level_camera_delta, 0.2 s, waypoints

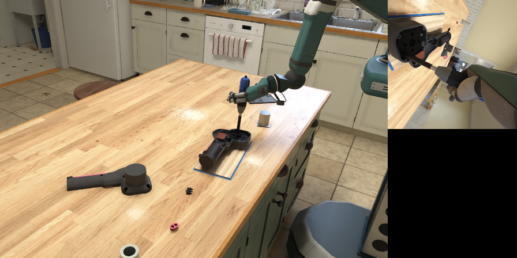R 162 478 1160, -81 32 49, -53 -3 -85, 0, tips 17 58 118, 23 62 124, 5 41 119. Base. Camera 653, 2 47 88, 100 -4 0

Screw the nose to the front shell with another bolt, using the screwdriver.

R497501502498501498500t500514491i499488496m499495497 B500500501
